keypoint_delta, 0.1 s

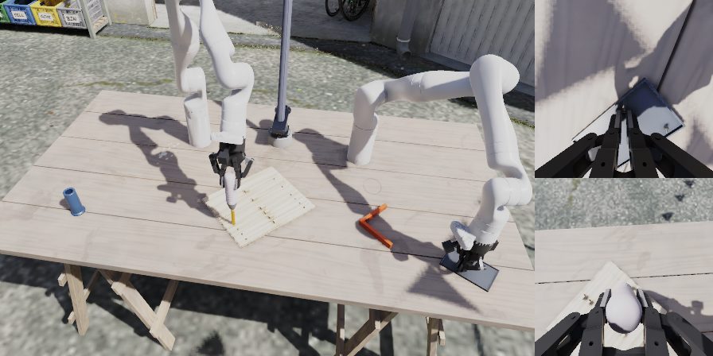R -108 807 859, -8 93 -36, -98 0 22, 35. L 593 988 687, 0 100 0, -11 0 99, 6. Camera 1017, 0 68 73, 100 0 0

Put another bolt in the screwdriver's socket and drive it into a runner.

R499506501492500500511500496 L500502500500500495499500507
